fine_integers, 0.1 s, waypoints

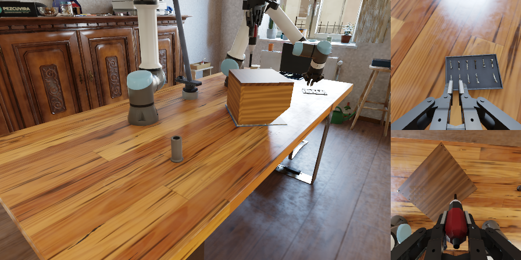R 431 -75 412, 0 0 -100, 6 -100 0, 30. L 533 568 74, -24 45 -86, 91 40 -5, 10. Camera 989 -1129 489, -58 69 -43, 76 64 1
43052,-7511,41232,31369,969,11,2975,53288,56798,7414,-14611,-22024,-3453,1022

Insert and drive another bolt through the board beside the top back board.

43068,2005,41249,31374,1116,44,1996,53561,57914,5179,-14122,-22215,-4177,1022
